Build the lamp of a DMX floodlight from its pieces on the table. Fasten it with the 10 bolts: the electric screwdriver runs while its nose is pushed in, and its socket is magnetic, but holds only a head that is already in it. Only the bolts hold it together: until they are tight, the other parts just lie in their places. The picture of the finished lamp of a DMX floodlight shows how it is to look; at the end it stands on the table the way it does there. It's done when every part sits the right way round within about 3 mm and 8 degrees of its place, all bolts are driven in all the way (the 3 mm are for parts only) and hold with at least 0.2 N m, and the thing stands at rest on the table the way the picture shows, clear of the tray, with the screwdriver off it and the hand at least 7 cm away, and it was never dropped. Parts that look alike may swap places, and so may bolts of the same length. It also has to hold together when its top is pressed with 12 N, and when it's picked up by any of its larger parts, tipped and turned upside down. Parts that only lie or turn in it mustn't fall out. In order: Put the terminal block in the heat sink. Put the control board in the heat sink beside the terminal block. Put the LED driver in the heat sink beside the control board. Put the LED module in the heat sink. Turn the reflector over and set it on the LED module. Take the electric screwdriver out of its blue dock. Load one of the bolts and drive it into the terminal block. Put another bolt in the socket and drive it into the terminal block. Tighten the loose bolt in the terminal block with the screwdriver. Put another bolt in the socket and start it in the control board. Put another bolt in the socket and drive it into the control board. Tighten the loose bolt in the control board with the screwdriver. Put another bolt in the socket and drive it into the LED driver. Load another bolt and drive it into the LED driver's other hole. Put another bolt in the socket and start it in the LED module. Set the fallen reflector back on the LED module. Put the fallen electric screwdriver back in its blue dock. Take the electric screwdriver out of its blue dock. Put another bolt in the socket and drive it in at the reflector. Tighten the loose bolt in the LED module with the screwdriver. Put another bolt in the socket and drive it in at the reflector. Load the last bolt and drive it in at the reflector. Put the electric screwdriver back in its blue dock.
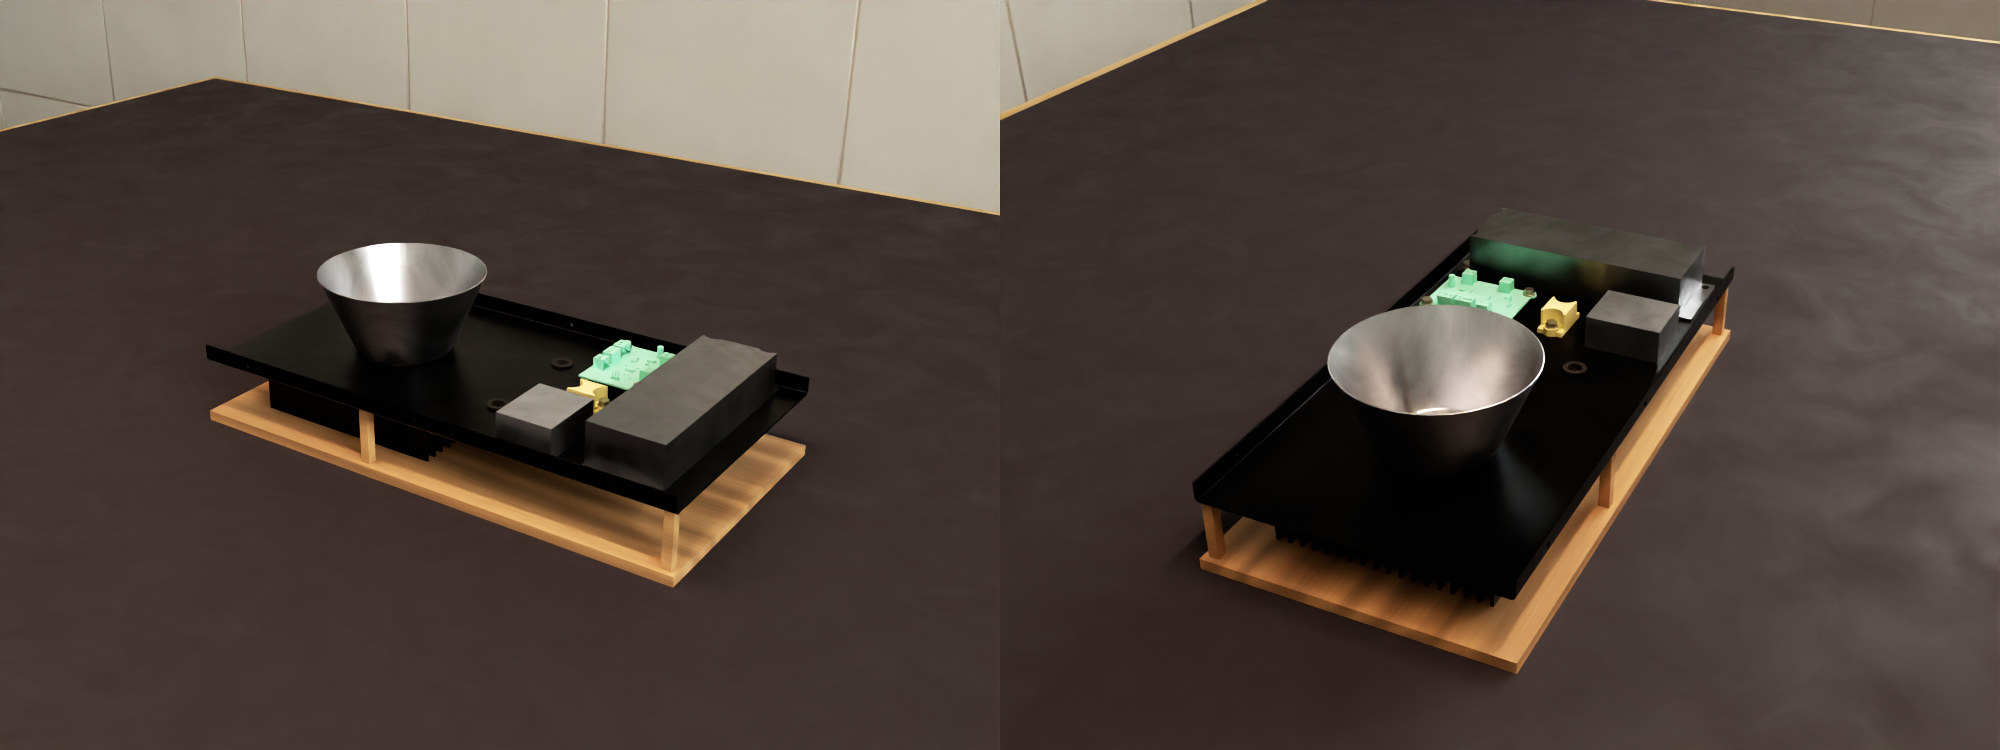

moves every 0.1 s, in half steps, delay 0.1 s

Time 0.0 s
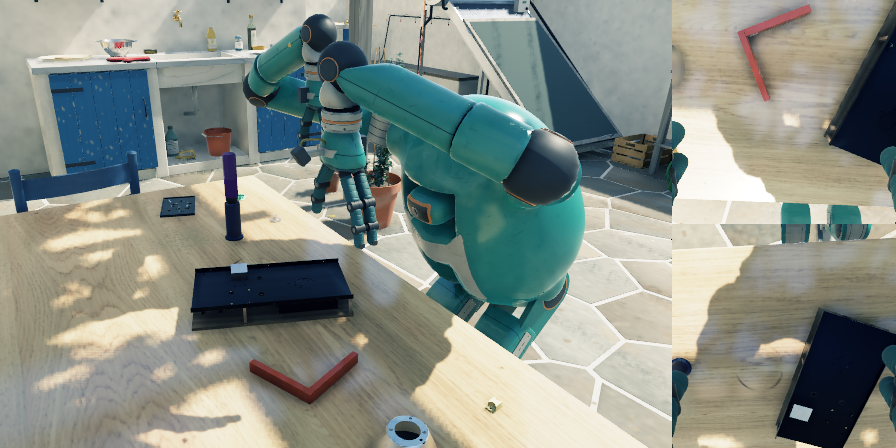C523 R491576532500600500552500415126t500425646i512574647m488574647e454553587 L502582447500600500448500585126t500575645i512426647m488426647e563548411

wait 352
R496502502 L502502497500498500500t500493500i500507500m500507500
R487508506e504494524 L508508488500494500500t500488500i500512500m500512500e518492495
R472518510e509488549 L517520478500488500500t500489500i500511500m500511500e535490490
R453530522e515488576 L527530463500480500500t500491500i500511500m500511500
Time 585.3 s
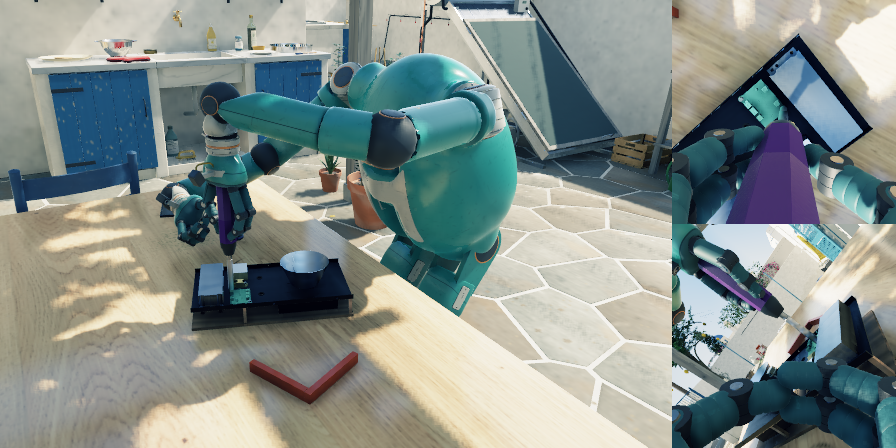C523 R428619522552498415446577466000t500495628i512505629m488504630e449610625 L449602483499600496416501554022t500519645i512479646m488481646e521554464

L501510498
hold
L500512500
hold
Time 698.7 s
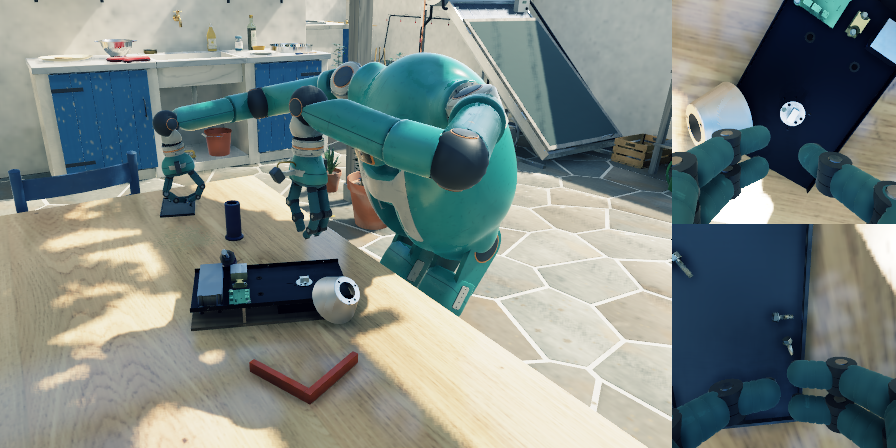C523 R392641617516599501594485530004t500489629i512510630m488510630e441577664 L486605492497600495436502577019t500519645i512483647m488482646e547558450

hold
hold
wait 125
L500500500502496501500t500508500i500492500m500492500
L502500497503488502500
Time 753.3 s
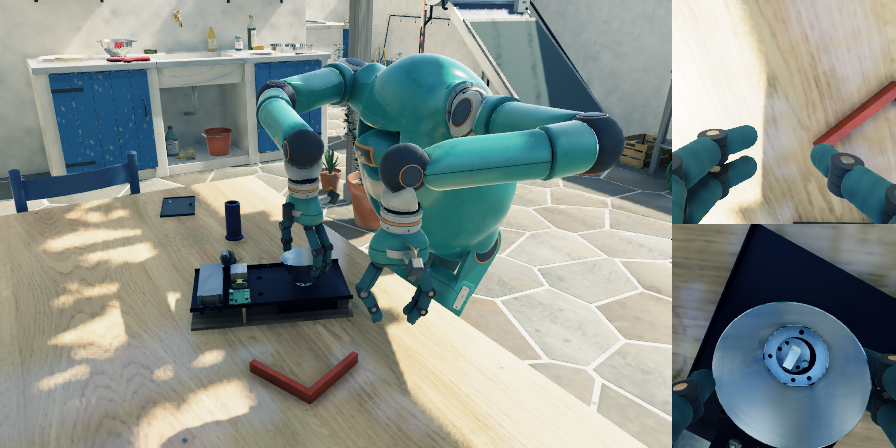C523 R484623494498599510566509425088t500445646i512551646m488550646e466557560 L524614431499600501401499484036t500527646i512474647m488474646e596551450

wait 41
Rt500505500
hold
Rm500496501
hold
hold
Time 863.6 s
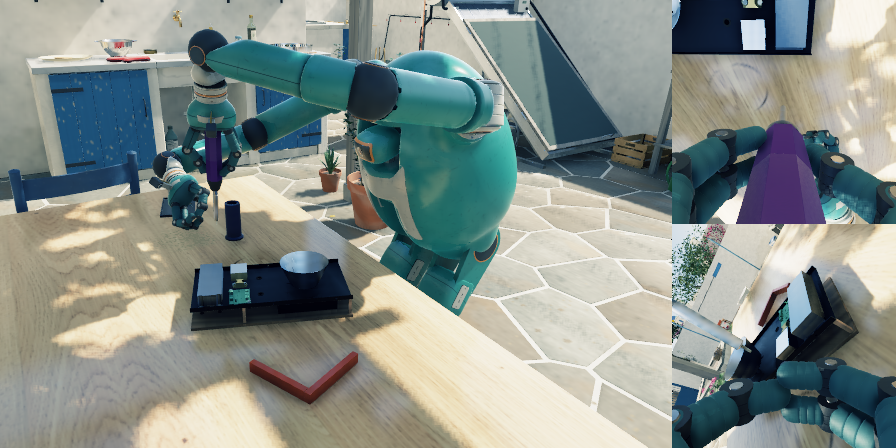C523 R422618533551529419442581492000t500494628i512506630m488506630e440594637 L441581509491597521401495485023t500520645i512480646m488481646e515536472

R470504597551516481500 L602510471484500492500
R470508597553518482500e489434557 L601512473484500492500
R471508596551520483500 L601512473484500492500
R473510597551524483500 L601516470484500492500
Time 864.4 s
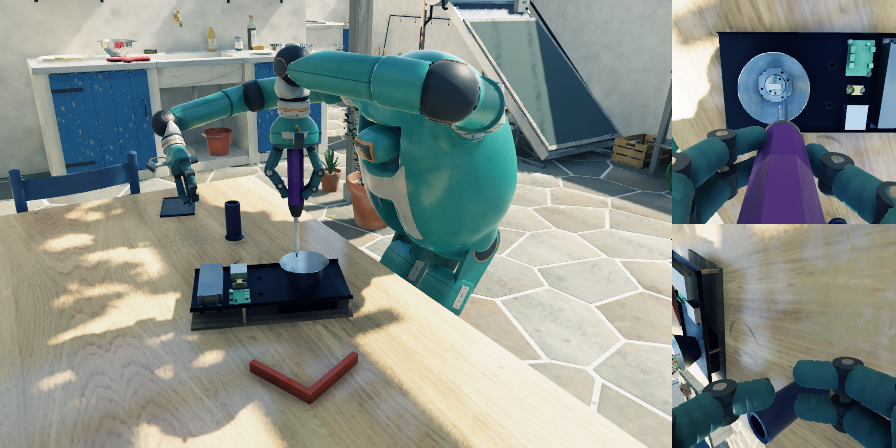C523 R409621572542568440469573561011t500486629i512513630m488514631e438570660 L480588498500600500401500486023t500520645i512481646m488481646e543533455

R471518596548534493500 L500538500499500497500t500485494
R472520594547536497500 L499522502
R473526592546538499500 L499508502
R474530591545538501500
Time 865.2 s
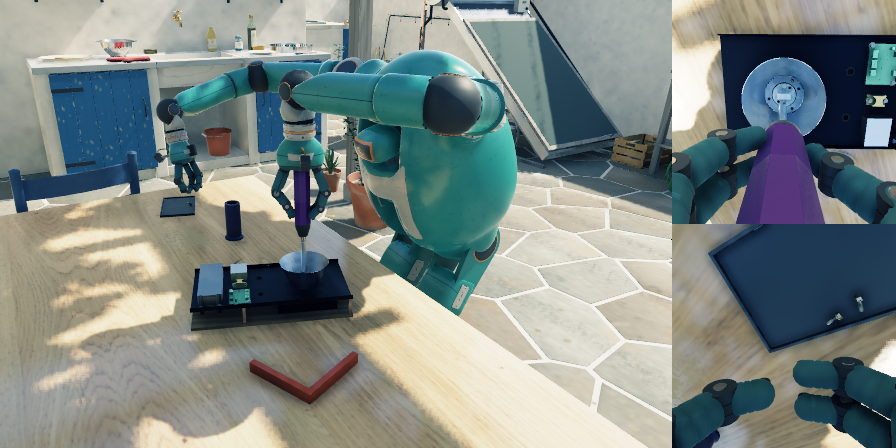C523 R396632613522595479518517597011t500486629i512513630m488514631e441558670 L484598497501600498401501486023t500520645i512481646m488481646e543537454

R488530540518518505500
R496526517508508503500e498502496
R499514502
hold
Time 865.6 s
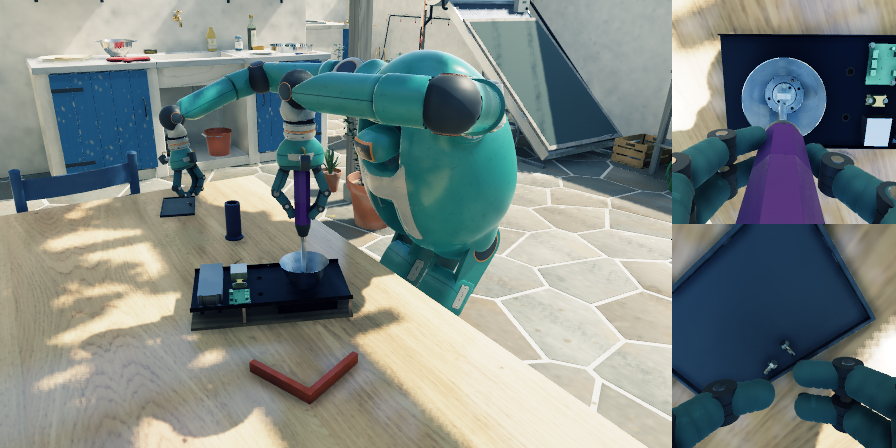C523 R393640625516599493536501593011t500486629i512513630m488514631e442559670 L484598497501600498401501486023t500520645i512481646m488481646e543537454

hold
hold
R500500500
hold
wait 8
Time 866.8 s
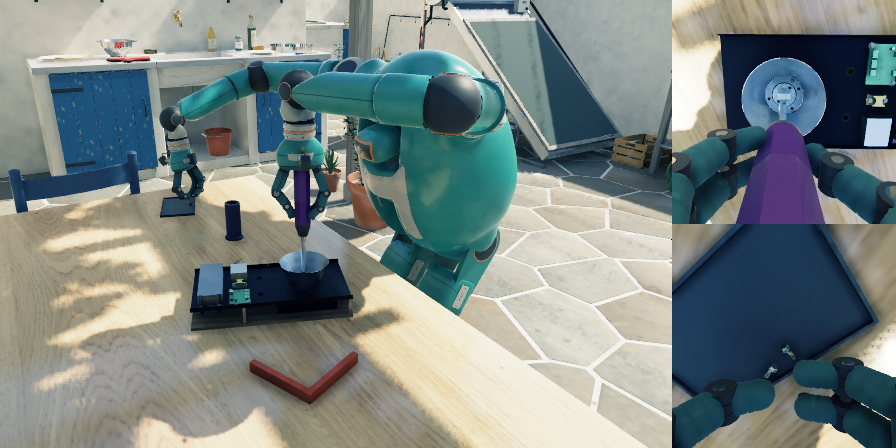C523 R393641625515599493536501593011t500486629i512513630m488514631e441559670 L484598497501600498401501486023t500520645i512481646m488481646e543537454

hold
hold
hold
hold
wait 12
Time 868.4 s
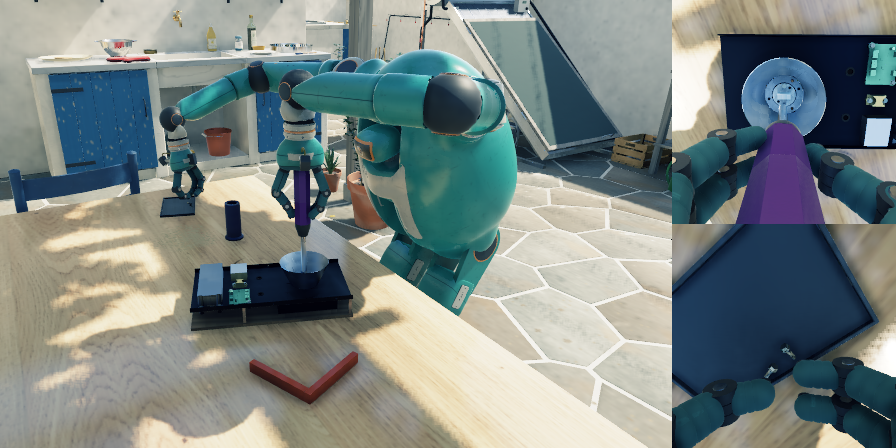C523 R393641625515599493536501593011t500486629i512513630m488514631e441559670 L484598497501600498401501486023t500520645i512481646m488481646e543537454

hold
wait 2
R500502500 L500500500
R496514502500498500500 L499502497
R492526505500496500500 L499504497
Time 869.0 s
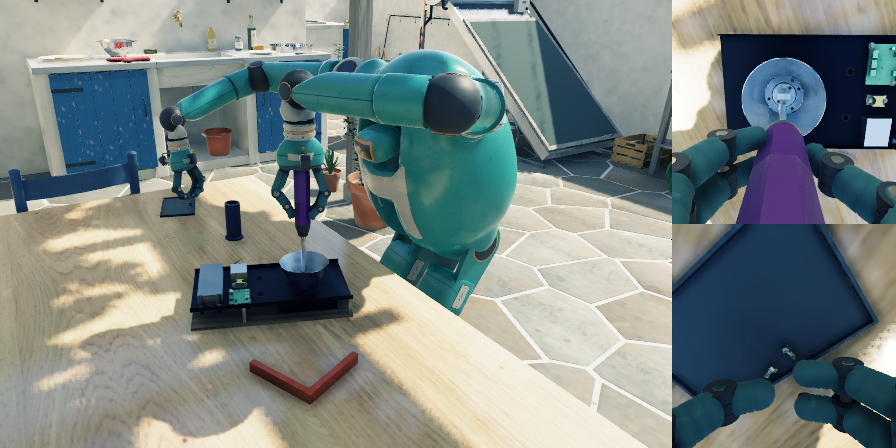C523 R393641625515599493536501593011t500486629i512513630m488514631e441559670 L484598497501600498401501486023t500520645i512481646m488481646e543537454

R493528503 L498504499
R496522502 L500502500
L500502500
Rt500505500i500495500m500495500 L500504500
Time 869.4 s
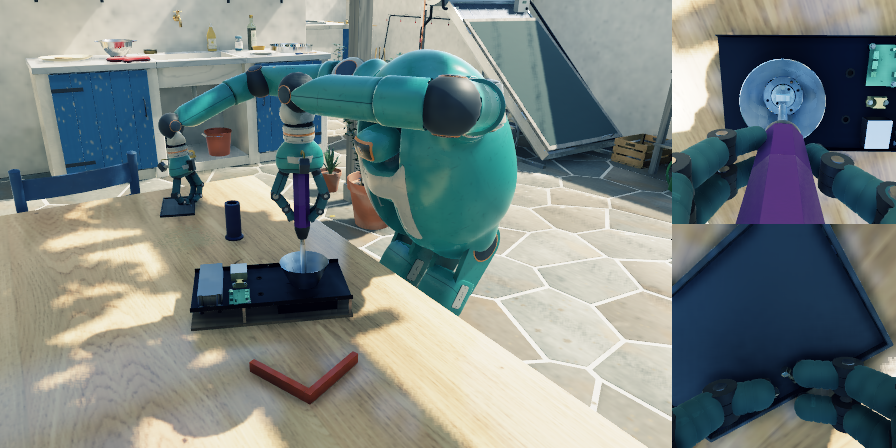C523 R391646625515599493534501594011t500486629i512513630m488513631e441562668 L483600497501600498401501486023t500520645i512481646m488481646e543538454

L500504500
Rt500505500 L500502500
Rt500504500i500496500m500496500 L500500500
Rt500503500i500496500m500496500
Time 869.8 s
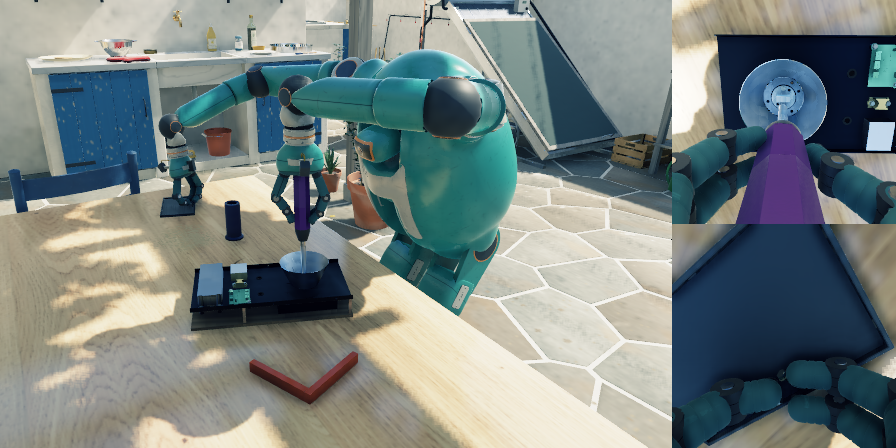C523 R391646625515599493534501594002t500490629i512509630m488509630e441562668 L483601497501600498401501486023t500520645i512481646m488481646e543539454

Rt500504500i500496500m500496500
Rt500500499i500500499m500501500
R500496500t500501498i500499499m500500499
R500492500
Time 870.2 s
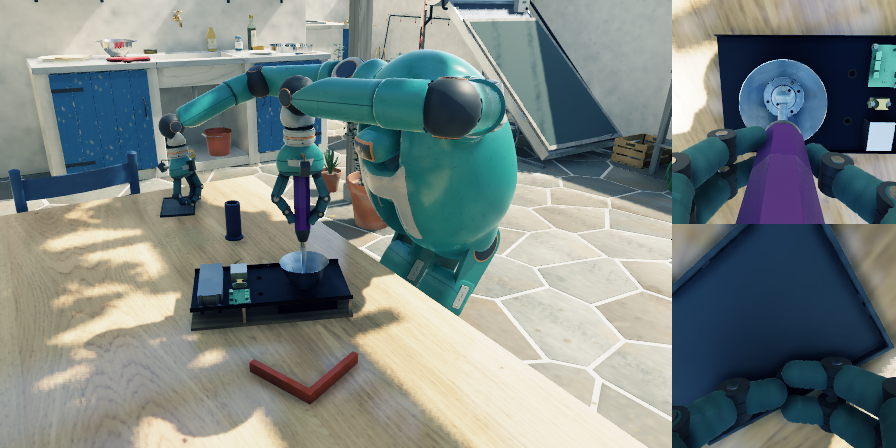C523 R391646625515599493534501594000t500493629i512507630m488506630e441562668 L483601497501600498401501486023t500520645i512481646m488481646e543539454

R500486500t500503498i500497499m500498499
R503486499
hold
R500496500t500501500
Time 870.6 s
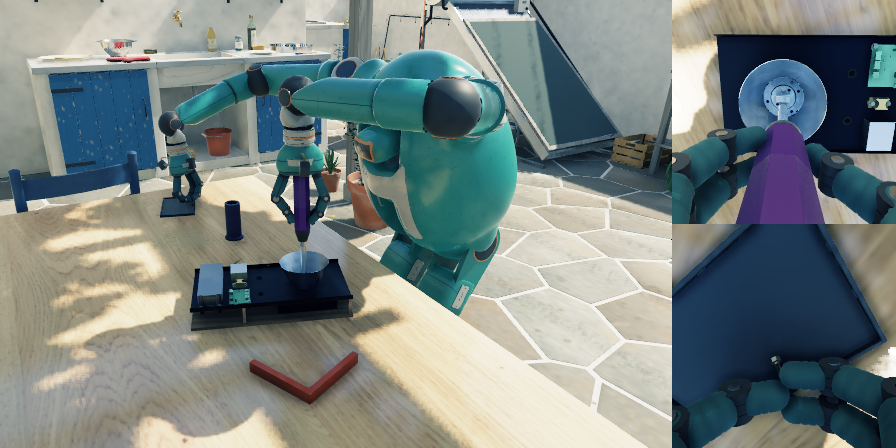C523 R391644625515599493534501594000t500495627i512506629m488505629e441561669 L483601497501600498401501486023t500520645i512481646m488481646e543539454

Ri500499500m500499500
hold
Ri500498500
Rt500501500
Rm500498500
Rt500502499
Rt500502499
Ri500498499
Rt500502499
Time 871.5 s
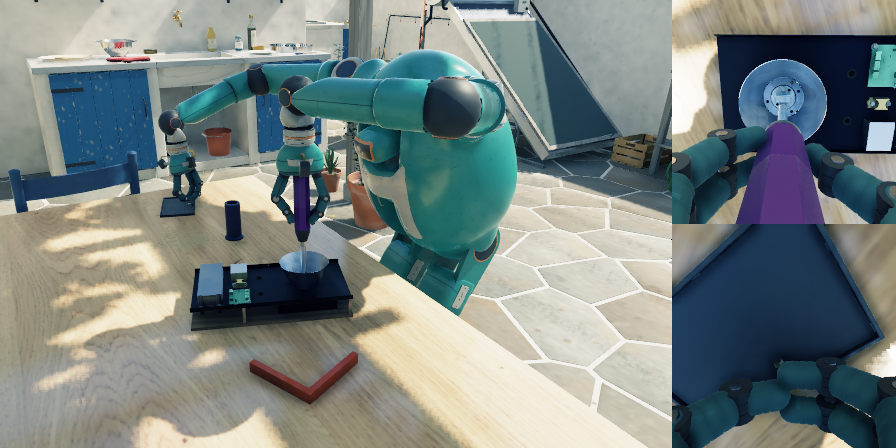C523 R391643625515599493534501594000t500495628i512504630m488504630e441561669 L483601497501600498401501486023t500520645i512481646m488481646e543539454

hold
hold
Rm500498499
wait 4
L500502500
L500508500
L500512500
L500512500
L500512500
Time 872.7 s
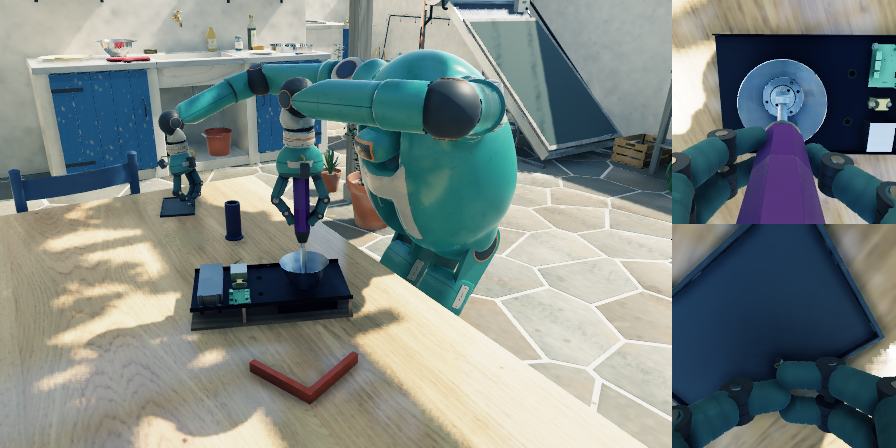C523 R391643625515599493534501594000t500495628i512504630m488504630e441561669 L483602497501600498401501486022t500520645i512481646m488481646e543539454

Lt500485494i500511496
Li500512496m500512496
L503508499t500484493
R498500499 L503508499500500500500t500483493
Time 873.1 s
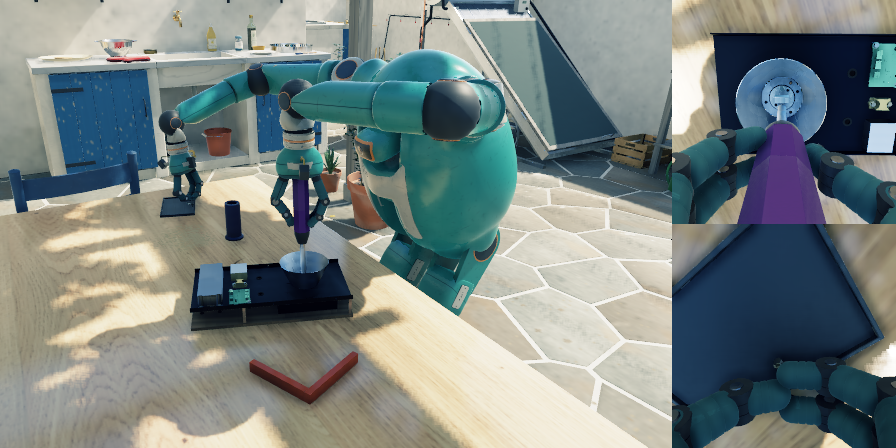C523 R392643625515599493534501594000t500495628i512504630m488504630e441561669 L483602497501600498401501486022t500520645i512481645m488481645e542540454

L503510499m500513496
Li500513496
hold
hold
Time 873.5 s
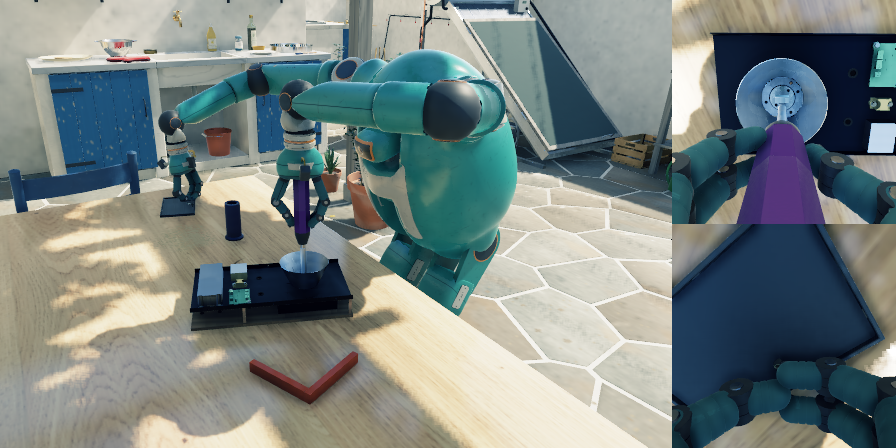C523 R391643625515599493534501594000t500495628i512504630m488504630e441561669 L483603497501600498401501486022t500520645i512481645m488481645e543540454

hold
L501510498
hold
hold
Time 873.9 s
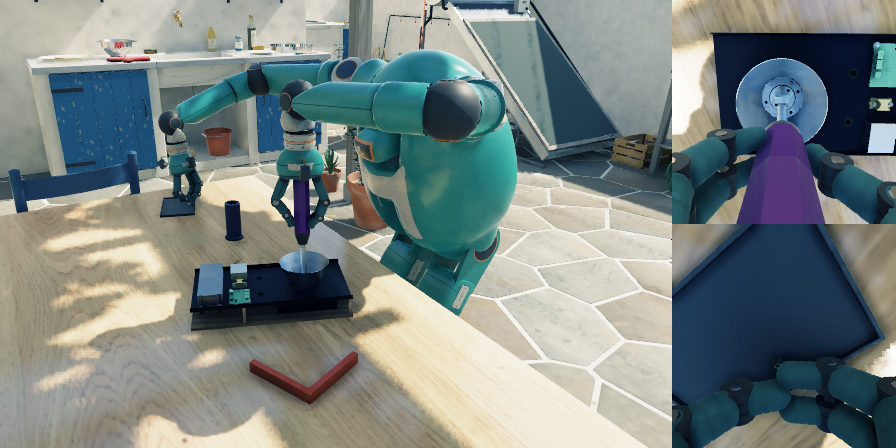C523 R391643625515599493534501594000t500495628i512504630m488504630e441561669 L483603497501600498401501486022t500520645i512481645m488481645e543540454

hold
hold
hold
hold
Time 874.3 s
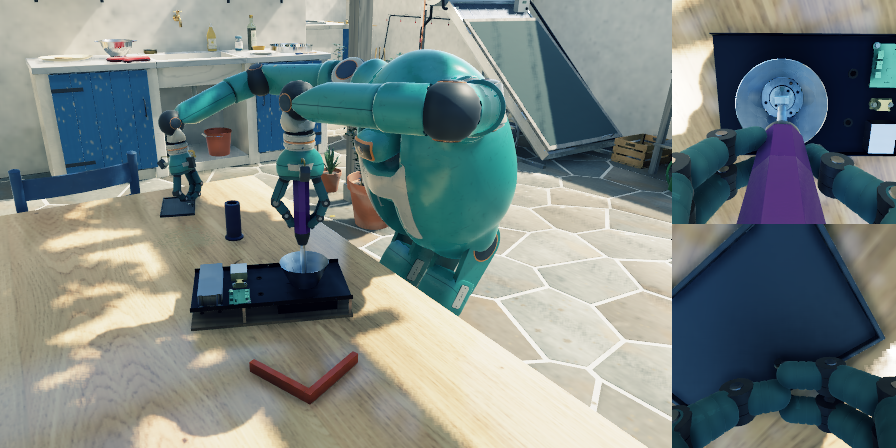C523 R391643625515599493534501594000t500495628i512504630m488504630e441561669 L483603497501600498401501486022t500520645i512481645m488481645e543540454

R500500500
Le495570492
hold
L501512498
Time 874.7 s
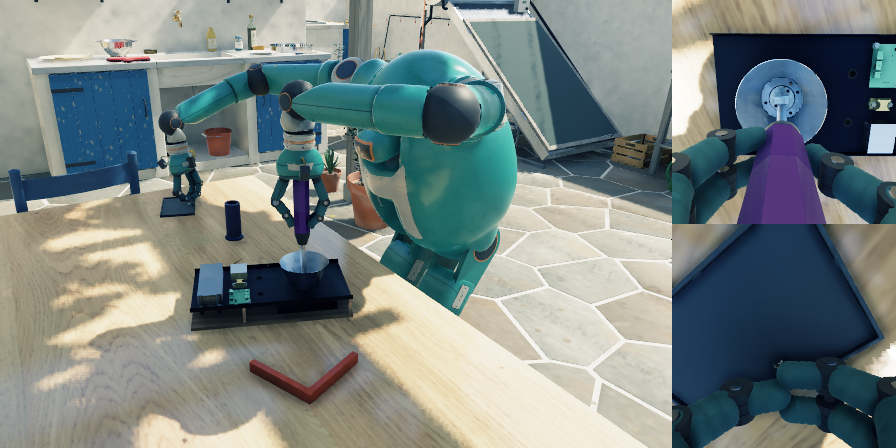C523 R391643625515599493534502594000t500495628i512504630m488504630e441561669 L483603497501600498401500486022t500520645i512481645m488481645e542545453

Lt500483493
Lm500514496
hold
L501510498
